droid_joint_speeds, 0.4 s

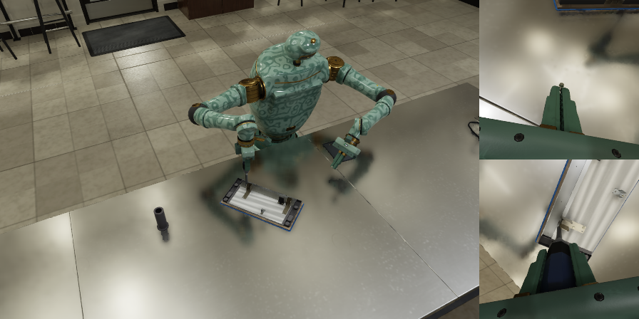R joints 119 75 -83 102 146 -134 4, 500 -427 160, 0 0 -100, 97 -26 0, 30. L joints 96 29 -83 99 -110 57 -23, 583 -27 58, 18 -67 -72, -97 -26 0, 2. Torso joints 147. Base. Camera 1472 -873 1192, -67 29 -68, 41 91 -2

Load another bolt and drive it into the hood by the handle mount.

[-0.03, 0.01, 0.01, 0.01, -0.04, 0.04, -0.03, 1.00, 0.00, 0.00, 0.00, 0.00, 0.00, 0.00, 0.00, 1.00, 0.000, 0.000, 0.000, 0.000]
